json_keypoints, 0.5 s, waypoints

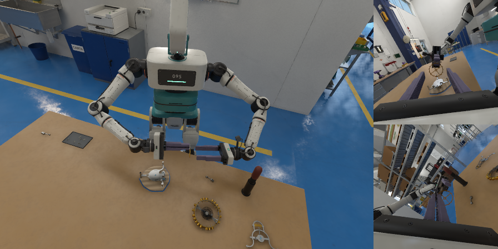R 457 64 200, 0 100 0, 46 0 -89, 5. L 474 120 175, -1 -100 -1, -96 1 -28, 72. Base. Camera 1101 -13 954, -73 7 -68, 3 100 7
{"right": {"points": [457.1, -55.7, 199.7, 451.4, 64.3, 210.9, 462.7, 64.4, 189.1]}, "left": {"points": [475.6, 240.2, 176.3, 430.3, 120.8, 162.1, 518.5, 119.7, 187.7]}, "base": [0.0, 0.0, 0.000]}

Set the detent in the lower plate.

{"right": {"points": [457.1, -55.7, 199.8, 451.3, 64.2, 211.0, 462.7, 64.3, 189.1]}, "left": {"points": [475.3, 205.6, 175.7, 429.0, 86.4, 162.7, 517.2, 84.8, 188.2]}}
